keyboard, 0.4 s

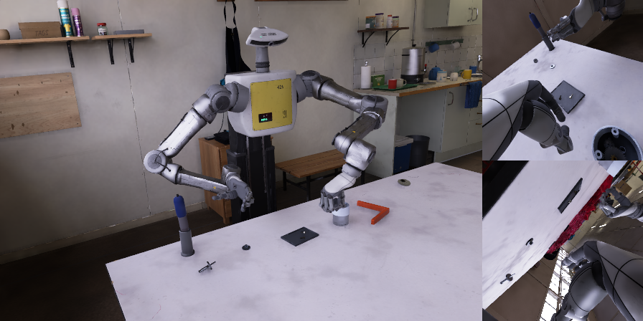R -78 539 1240, -46 1 -89, 88 10 -46, 104, tips 9 -10 133, 25 109 136, 6 112 135, -11 113 132. L 292 583 1213, 7 99 11, 95 -10 30, 0, tips 18 -39 122, 19 -63 124, 7 -47 80, -11 -44 71. Base. Camera 1427, -2 29 96, 100 7 0

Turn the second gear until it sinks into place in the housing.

L> d37 r4 w44 k4 j3
